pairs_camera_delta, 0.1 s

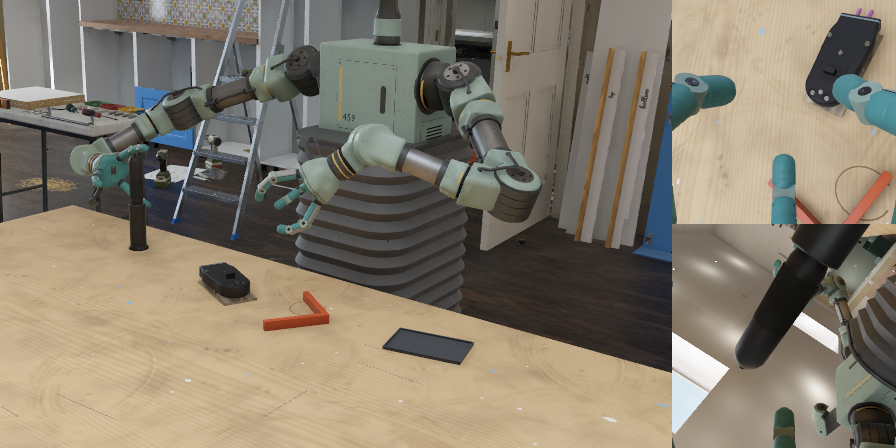R -497 -109 2126, 62 25 -74, 78 -16 60, 142, tips 0 -82 147, 71 41 147, -71 41 146. L -122 -29 1752, -81 52 29, 18 -25 95, 70, tips 0 43 146, 37 -21 145, -37 -22 145. Base. Camera 689, 3 -96 -29

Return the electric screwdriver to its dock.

R: position x=-4 y=-2 z=+5 rotation rx=-0.1 ry=-0.1 rz=+0.0 thumb thumb_x=+0 thumb_y=+0 thumb_z=+0 index index_x=+0 index_y=+0 index_z=+0 middle middle_x=+0 middle_y=+0 middle_z=+0 | L: position x=+0 y=+0 z=+0 grip=-1 thumb thumb_x=+0 thumb_y=+0 thumb_z=+0 index index_x=+0 index_y=+0 index_z=+0 middle middle_x=+0 middle_y=+0 middle_z=+0 | base forward=+0 left=+0 turn_left=+0.0
